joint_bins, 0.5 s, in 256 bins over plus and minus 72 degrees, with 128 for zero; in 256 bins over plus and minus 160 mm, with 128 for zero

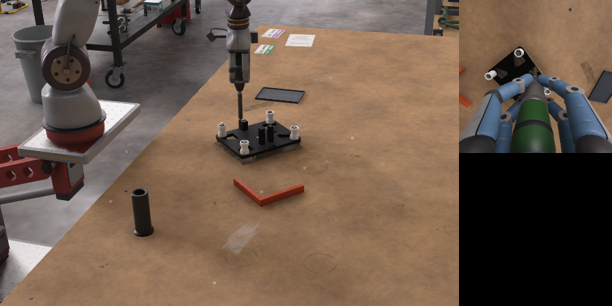R joints -32 20 116 1 44 -71, 694 256 189, 0 1 -100, -23 97 1, 5, tips 21 -11 145, 18 10 145, -18 4 145, -18 -7 146. Torso joints 375. Base. Camera 1272 -1524 928, -29 84 -46, 95 31 -4

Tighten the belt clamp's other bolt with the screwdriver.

128 128 128 128 128 128 0 128 128 128 128 128 128 128 128 128 128 128 128 128 128 128 128
